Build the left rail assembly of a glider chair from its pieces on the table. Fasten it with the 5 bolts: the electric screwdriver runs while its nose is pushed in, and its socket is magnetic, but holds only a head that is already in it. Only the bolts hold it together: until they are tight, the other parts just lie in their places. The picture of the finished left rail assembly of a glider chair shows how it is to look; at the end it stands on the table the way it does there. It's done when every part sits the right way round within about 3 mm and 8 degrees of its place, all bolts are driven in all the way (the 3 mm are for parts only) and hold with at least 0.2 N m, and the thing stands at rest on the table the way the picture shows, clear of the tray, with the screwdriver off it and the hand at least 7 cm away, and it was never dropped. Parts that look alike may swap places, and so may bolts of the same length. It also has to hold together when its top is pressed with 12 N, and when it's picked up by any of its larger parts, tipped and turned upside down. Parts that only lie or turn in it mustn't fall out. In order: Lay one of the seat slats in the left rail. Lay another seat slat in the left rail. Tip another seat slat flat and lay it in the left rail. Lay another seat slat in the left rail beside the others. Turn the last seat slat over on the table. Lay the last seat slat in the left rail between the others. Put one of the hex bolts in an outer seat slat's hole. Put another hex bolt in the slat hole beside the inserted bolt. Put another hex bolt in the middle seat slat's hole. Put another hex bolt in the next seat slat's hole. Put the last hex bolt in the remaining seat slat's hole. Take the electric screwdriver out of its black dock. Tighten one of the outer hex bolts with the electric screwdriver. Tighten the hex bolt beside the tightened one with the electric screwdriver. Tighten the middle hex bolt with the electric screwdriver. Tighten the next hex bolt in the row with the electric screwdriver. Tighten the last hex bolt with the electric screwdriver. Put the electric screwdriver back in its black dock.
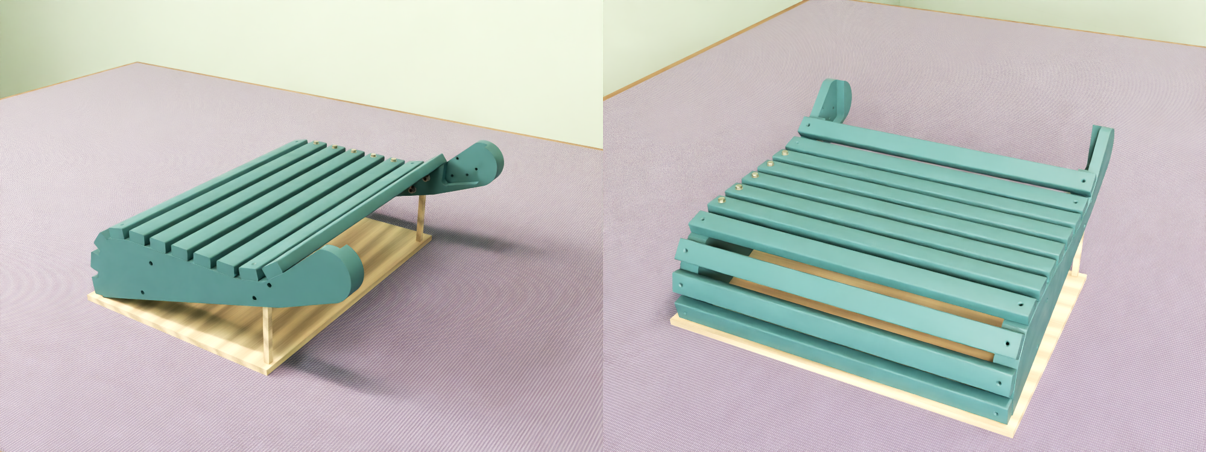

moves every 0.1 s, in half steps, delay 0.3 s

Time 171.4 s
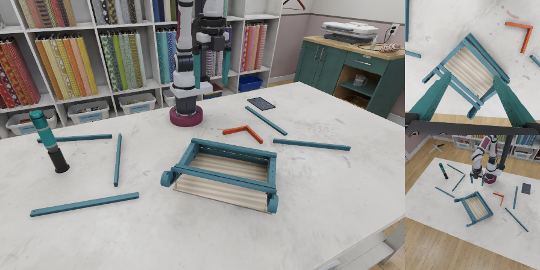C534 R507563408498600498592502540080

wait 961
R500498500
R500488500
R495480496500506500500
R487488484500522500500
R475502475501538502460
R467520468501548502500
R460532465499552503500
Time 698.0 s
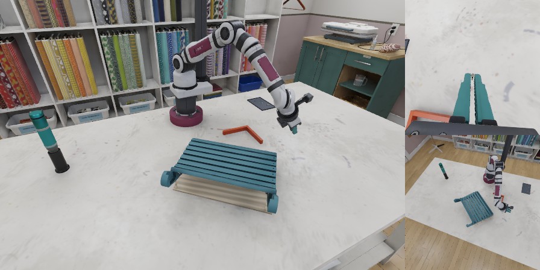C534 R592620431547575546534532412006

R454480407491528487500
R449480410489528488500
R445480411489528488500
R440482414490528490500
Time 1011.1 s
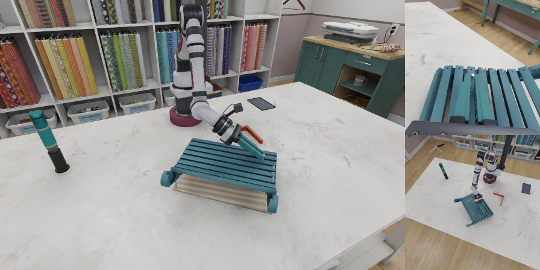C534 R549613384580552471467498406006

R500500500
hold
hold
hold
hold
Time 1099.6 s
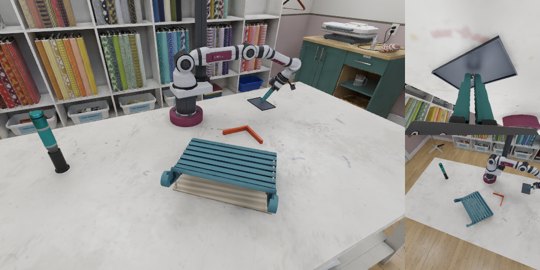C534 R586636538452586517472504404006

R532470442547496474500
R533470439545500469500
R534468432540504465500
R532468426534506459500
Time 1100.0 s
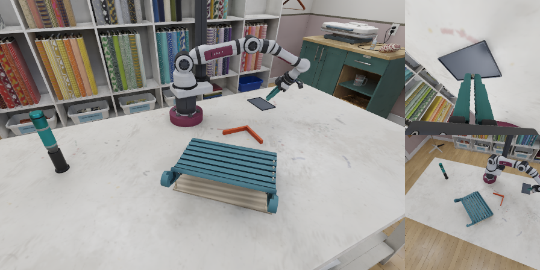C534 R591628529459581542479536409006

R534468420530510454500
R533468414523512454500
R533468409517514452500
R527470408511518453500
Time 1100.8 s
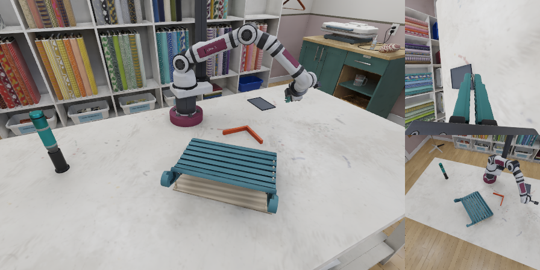C534 R606615495514563576509576436006

R496480393486524466500
R489482392484524470500
R480486395481524474500
R473488396479526477500
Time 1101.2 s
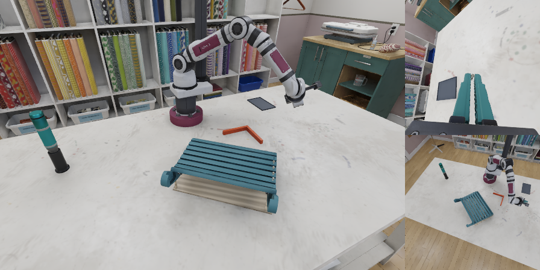C534 R608610473545557569521569430006

R468490399476526481500
R462494400475526484500
R457496403474526487500
R450496404475526491500
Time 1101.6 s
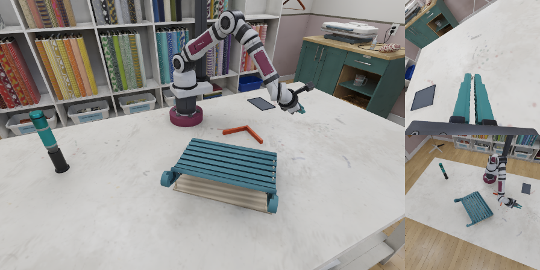C534 R604606449568553551520554418006

R443496408475526495500
R439498413476524497500
R434500415475524500500
R427502419474526503500
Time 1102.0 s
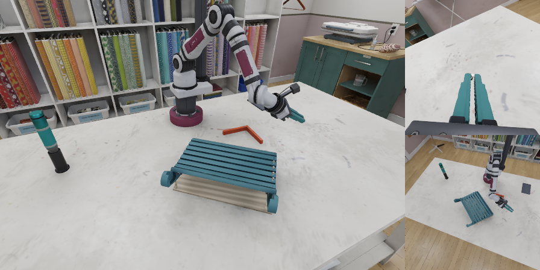C534 R595605427581552527508536407006

R421504427476526506500
R416508434478524510500
R410512439479522511500
R412516447482522512500
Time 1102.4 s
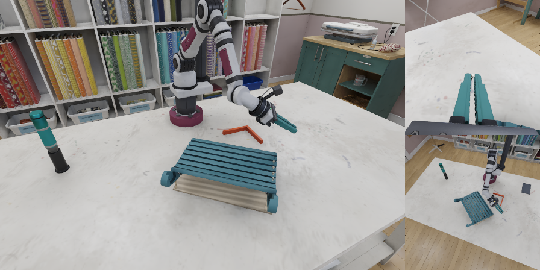C534 R580605409584554502490518402006

R421524459486520512500
R439528472490514510500
R469528485
R491522496499502503500
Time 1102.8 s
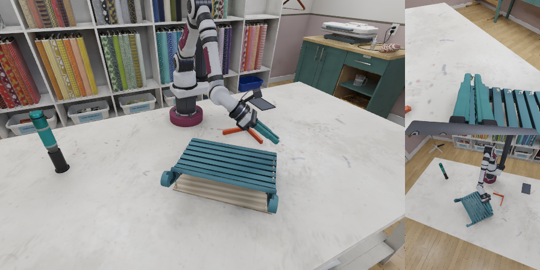C534 R561607395579558479473502404006

R500512500
hold
hold
hold
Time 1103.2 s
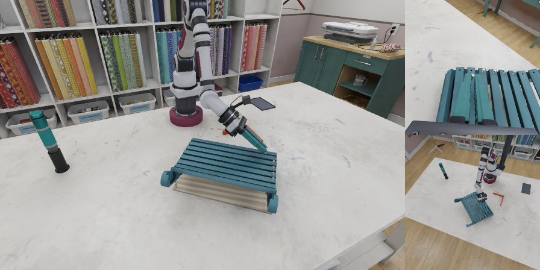C534 R552612391574560471467496406006

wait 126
R504500498
R512498496
R519498494
R523500492502502499500
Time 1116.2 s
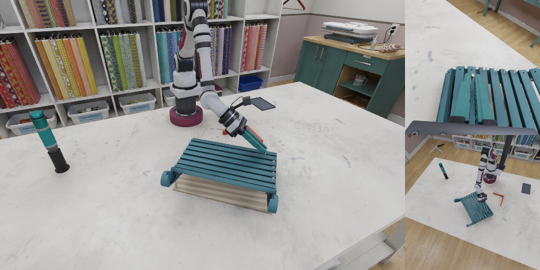C534 R552613391574560471467496406006

R520500491
R519500492501500502500
R515502494
R510506497
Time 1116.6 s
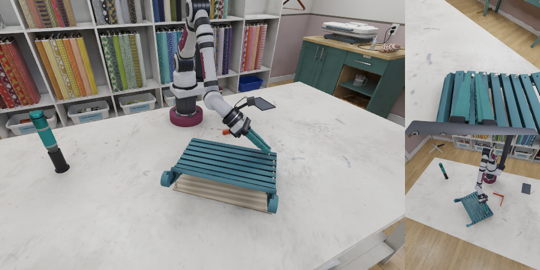C534 R556613390574560471466497406006

R504508498
R502506499
R502504499
R500504500
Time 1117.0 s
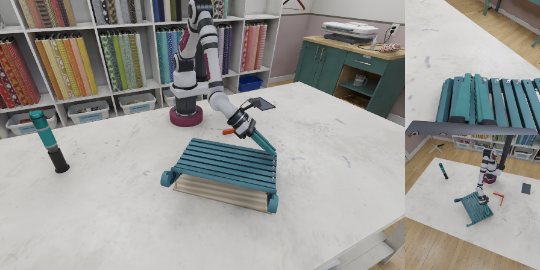C534 R559613389574561472466497406006

R500504500502500499500
hold
R501504502
R500504500
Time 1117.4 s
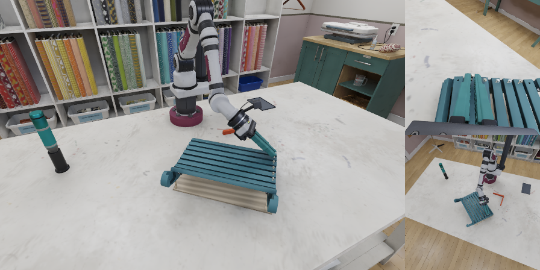C534 R560614388574561471466497406006

R502504499
hold
hold
hold
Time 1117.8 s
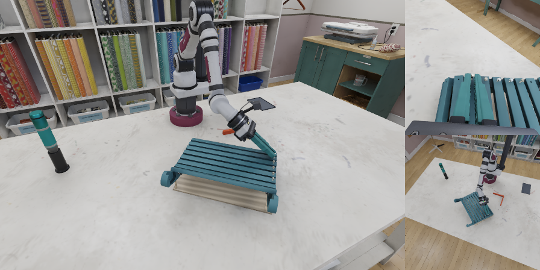C534 R560615389574561472466498406006

hold
hold
hold
hold
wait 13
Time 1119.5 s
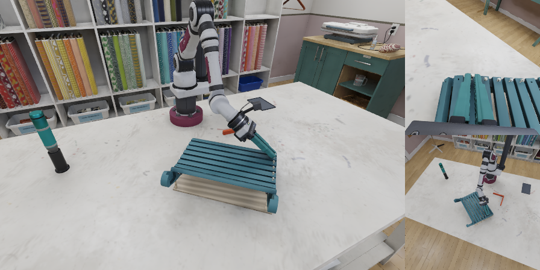C534 R560616389574561472466498406006

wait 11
R500498500
hold
hold
hold
hold
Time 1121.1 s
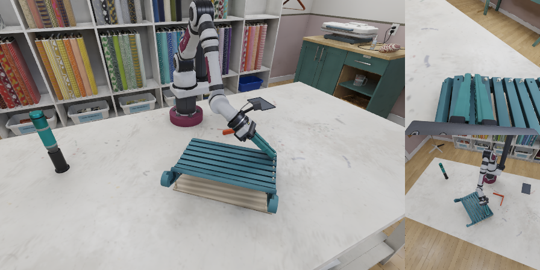C534 R560615389574561472466498406006

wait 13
R501500497
hold
hold
hold
hold
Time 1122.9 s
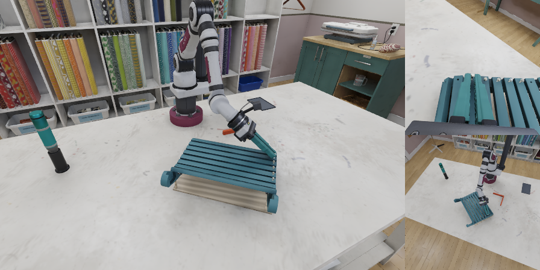C534 R560615388574561472466498406006

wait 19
R500500500500500500514
R500500500500500500505
hold
hold
hold
hold
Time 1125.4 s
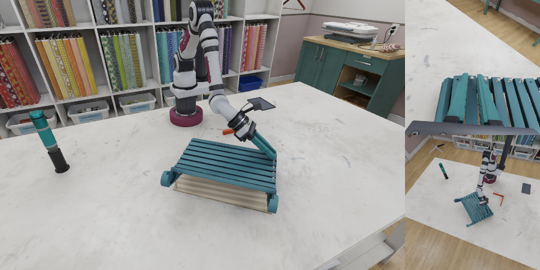C534 R560615388574561472466498406020

hold
hold
hold
hold
hold
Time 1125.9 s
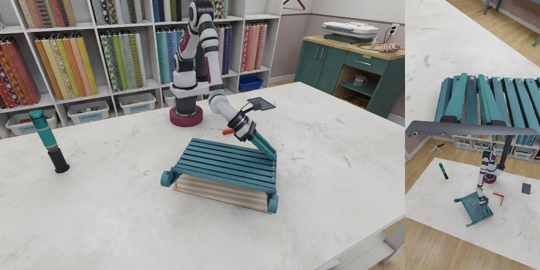C534 R560615388574561472466498406017

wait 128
R496492500
R489482501500500500540
R468474495499506498540
R443472488499512498540
R422474481499516498532
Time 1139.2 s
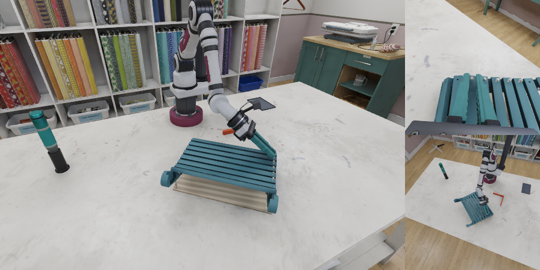C534 R559614388574561472466498406011

R405478476501522497500
R398482476501524497500
R396486479499526498500
R395490482499526498500
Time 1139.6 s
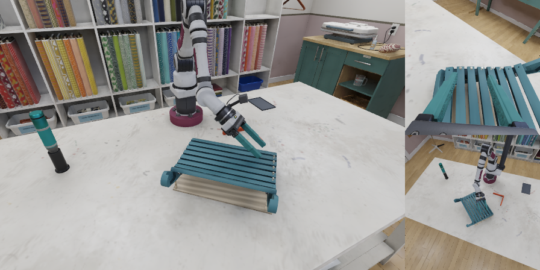C534 R545608385572560465457498410060

R393492483499526498500
R392494486499526498500
R393496487500528500500
R390496487500528500500
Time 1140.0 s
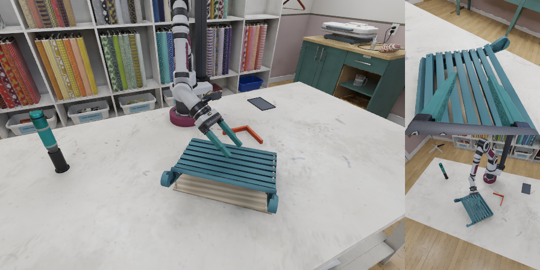C534 R523605381566558452441499419060

R389498488499528498500
R391498491499528498500
R391498493499528498500
R389500497499528498500
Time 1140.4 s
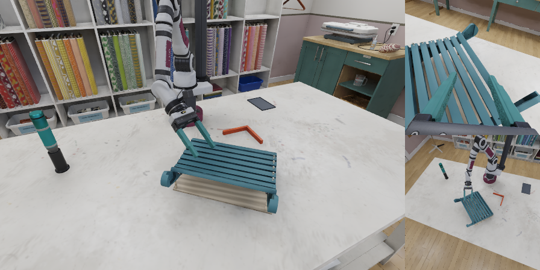C534 R500604379556557440427499432060

R388500504497528499500
R389498510498528501500
R390498512500528500500
R390498516499528498500
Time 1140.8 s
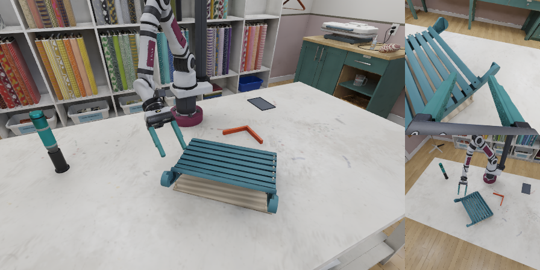C534 R476604378545555429415501447060

R391500521497528499500
R393502524497528499500
R394502528498528501500
R395500532498528501500
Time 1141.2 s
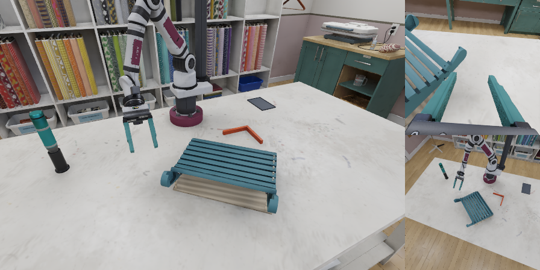C534 R453603381531553421406501465060

R394498535497526499500
R393500538497526499500
R395502541500526500500
R398504546500526500500
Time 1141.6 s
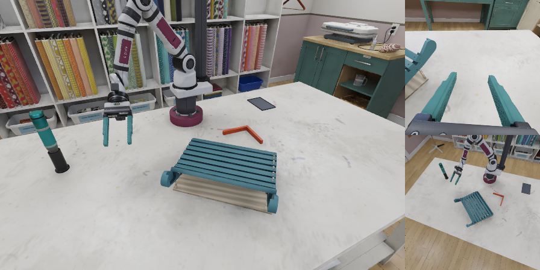C534 R430603387515551415401502483060

R401506549498526501500
R402510551498526501500
R402512551498524501500
R403512548498522501500
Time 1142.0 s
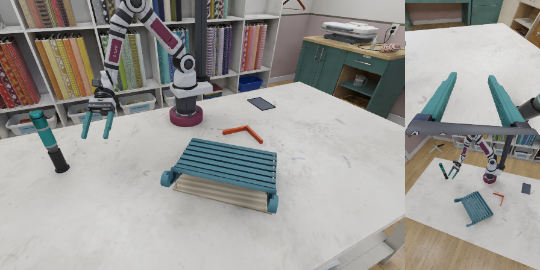C534 R408603397501550413400502500060

R402512542498522501500
R411514532500518500500
R426516522500512500500
R444512514500510500500
